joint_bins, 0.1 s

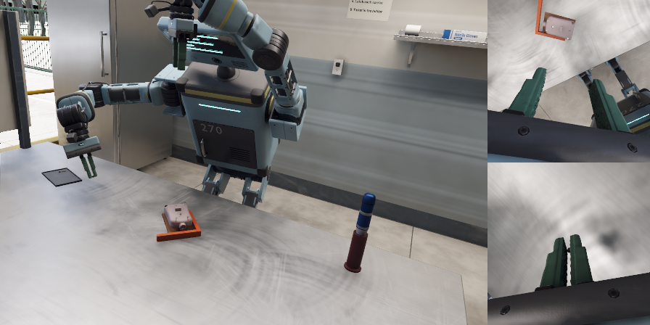R joints 98 72 -73 106 -79 71 -14, 487 -328 85, 7 42 -91, 70 -67 -25, 6. L joints 163 -2 -90 49 126 -115 -170, 477 -10 493, 1 0 -100, -76 -66 0, 53. Torso joints 359. Base. Camera 1410 498 603, -90 -28 -35, -33 94 10

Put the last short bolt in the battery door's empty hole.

123 122 131 129 133 118 118 1 128 128 128 128 128 128 128 122 128 128 128 128
